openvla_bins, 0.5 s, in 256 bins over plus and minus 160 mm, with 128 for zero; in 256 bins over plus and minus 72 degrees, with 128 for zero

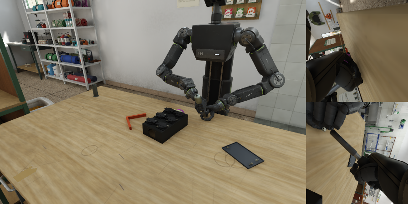R 250 65 975, -22 89 -39, 94 8 -34, 0, tips 30 53 86, 17 30 59, 5 26 62, -7 23 59, -18 23 58. L 312 112 1090, -46 79 -40, 82 21 -54, 0, tips 15 -34 90, 16 -45 92, 6 -38 53, -8 -36 47, -18 -35 43. Base. Camera 577, -5 -91 -42

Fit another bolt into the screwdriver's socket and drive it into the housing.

131 121 130 122 126 135 0 128 128 128 128 128 129 128 129 129 128 127 128 128 128 128 128 128 128 128 128 128 2 128 128 128 128 128 128 128 128 128 128 128 128 128 128 128 128 128 128
